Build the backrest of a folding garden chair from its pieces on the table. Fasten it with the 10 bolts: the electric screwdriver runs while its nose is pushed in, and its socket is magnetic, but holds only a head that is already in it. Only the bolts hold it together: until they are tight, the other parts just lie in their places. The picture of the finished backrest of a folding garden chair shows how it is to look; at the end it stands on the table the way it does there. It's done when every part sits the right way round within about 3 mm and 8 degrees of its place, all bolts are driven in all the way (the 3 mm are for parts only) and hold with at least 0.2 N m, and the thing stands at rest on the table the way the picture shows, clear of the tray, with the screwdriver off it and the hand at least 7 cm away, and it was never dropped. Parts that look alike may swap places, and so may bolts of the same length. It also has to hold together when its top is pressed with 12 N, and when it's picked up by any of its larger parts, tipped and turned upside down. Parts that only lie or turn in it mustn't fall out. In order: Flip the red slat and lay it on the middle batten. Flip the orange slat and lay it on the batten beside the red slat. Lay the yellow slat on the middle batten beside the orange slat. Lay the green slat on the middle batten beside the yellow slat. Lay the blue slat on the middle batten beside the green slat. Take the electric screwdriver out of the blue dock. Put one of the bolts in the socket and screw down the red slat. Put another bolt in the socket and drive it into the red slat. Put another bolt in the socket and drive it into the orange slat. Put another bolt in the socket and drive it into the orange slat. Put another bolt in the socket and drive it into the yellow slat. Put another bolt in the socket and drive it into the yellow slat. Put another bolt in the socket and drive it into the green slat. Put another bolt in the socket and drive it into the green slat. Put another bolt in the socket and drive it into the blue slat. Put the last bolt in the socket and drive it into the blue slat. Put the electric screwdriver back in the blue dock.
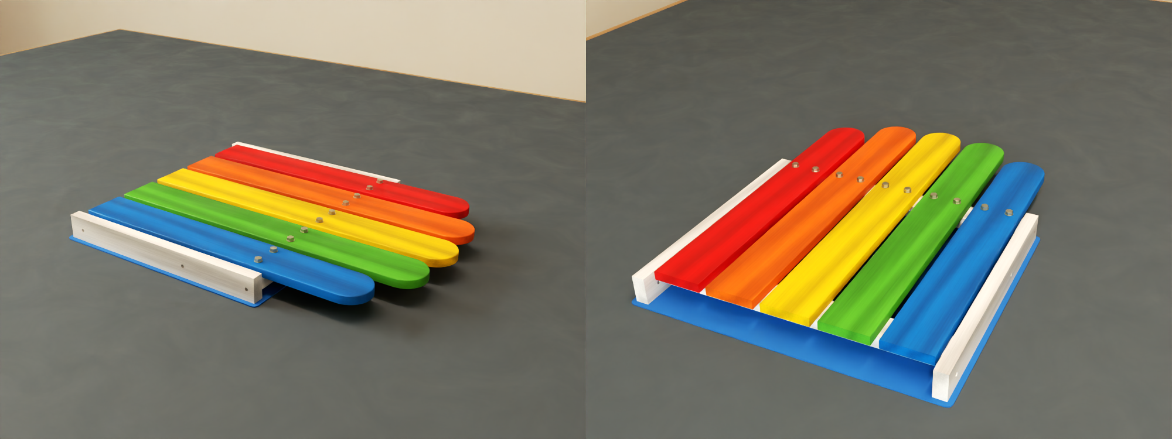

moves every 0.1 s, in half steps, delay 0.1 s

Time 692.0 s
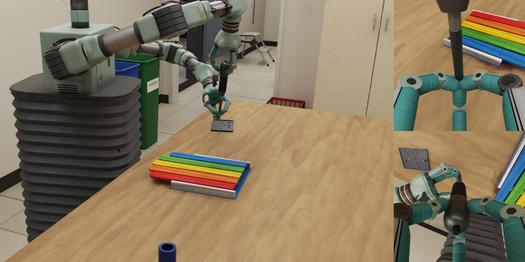C520 R530585657493597525450518415028t500475644i518510643m482510643e483537594 L528633669521549415418461457000t500508633i506496633m493496632e476591776

Rt499515494 Li495507495m505503497
R496498499501490498500t499515493 Lt500495497i494507494
Rt499515493 Lm506503496
Rt499515493 Lt500494496i493508492m507504495
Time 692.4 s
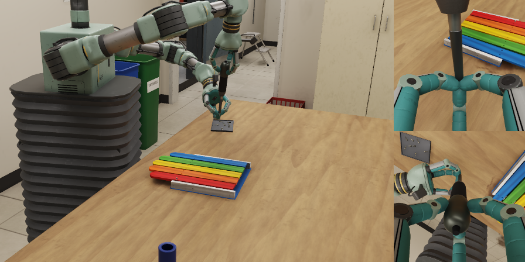C520 R530585657492597525463520409028t500475644i518510643m482510643e483537594 L528633669521549415418461457000t500508633i506496633m494496632e476591776

Rt499515493i486492492 Li492509492
Rt499515494 Lt500493496i491509491m508505494
Rt499515494
Rt499515494
Rt499515494 Lt500493495
Rt499515494 L497496498498500499500t500494496i493508492m506503495
Rt499515494 L497496498494500498500t500495497i494507494m505503496
Rt499515494 L497496498490500497500t500496498i495506495m504502498
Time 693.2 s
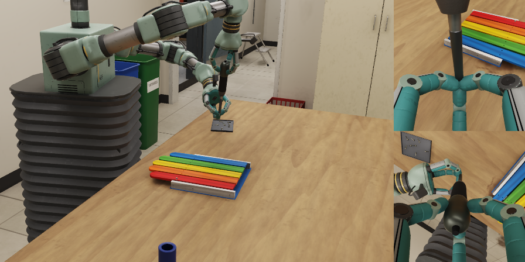C520 R530585657492596525463521409028t500475644i518510643m482510643e483537594 L528633669521548415418461458000t500508633i506496633m494497632e476592776

Rt499515493 L497496498483500496500t500497498i496505496m503502498
Rt499515493 L498498496482500494500m503501498
Rt499515494i486492493 L498498496481500496500i497504497m502501499
Rt499515494 L498498496483500496500
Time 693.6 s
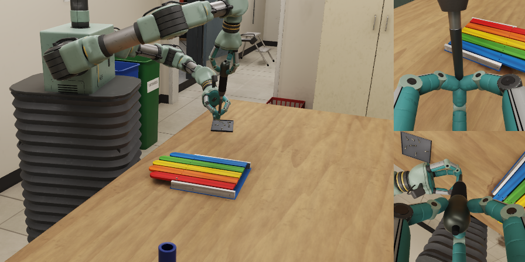C520 R530585657492596525463521409028t500475644i518510643m482510643e483537594 L528632668522539411417459462000t500508633i506496634m493496632e472599776

Rt499515494 L498498496488500496500i497502497
Rt499515493 L498500499
Rt499515493 L497506500
Rt499515493 L497516505
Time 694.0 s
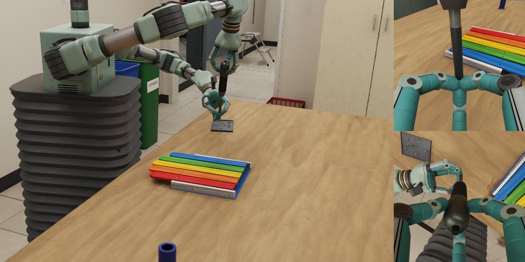C520 R530585657492596525463520409028t500475645i518510643m482510643e483537594 L528633668522533408417458465000t500508633i506496634m493496632e470603776

Rt499515493 L495528507503500502500t500498498
Rt499515493 L494530508506500502500
Rt499515493 L494528508506500502500i497502498m502501499
Rt499515493 L494518505
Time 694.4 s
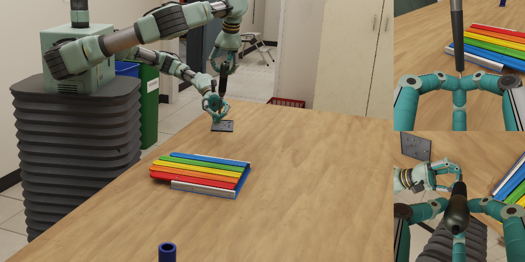C520 R530585657492597525463520409028t500475644i518510643m482510643e483537595 L528638669522535409417458464000t500508633i506496633m493496632e469605776

Rt499515493
Rt499515493
Rt499515493 L498496499
Rt499515493
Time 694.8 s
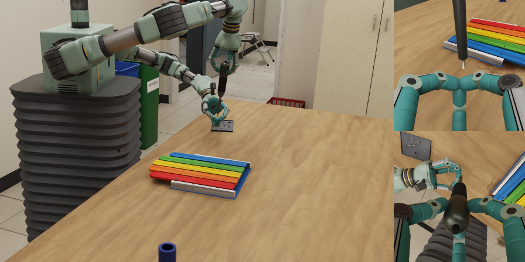C520 R530585657492597525463520409028t500475644i518510643m482510643e483537595 L528640670522535409417458463000t500508633i506496633m493496632e469606776

Rt499515493m516488490
Rt499515493
Rt499515493
Rt499515493
Rt499515493
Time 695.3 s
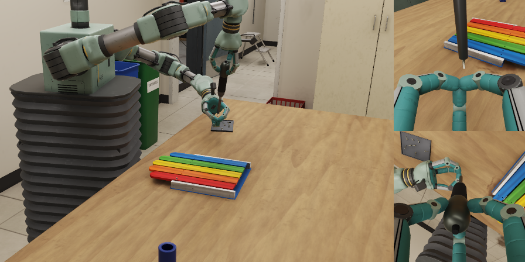C520 R530585657492597525463520409028t500475644i518510643m482510643e483537595 L528640670522536409417458463000t500508633i506496633m493496632e469606776

Rt499515493
Rt499515493
Rt499515493
Rt499515493
Rt499515493
Rt499515493
Rt499515493
Rt499515493
Rt499515493
Rt499515493
Rt499515493i485493492
Rt499515493
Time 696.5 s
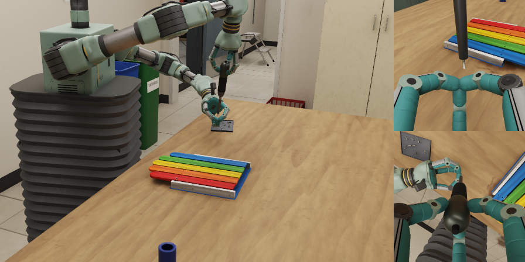C520 R530585657492597525463520409028t500475644i518510643m482510643e483537595 L528640670522536409417458463000t500508633i506496633m493496632e469606776

Rt499515493
Rt499515493
Rt499515493
Rt499515493
Rt499515493i486492492
Rt499515493
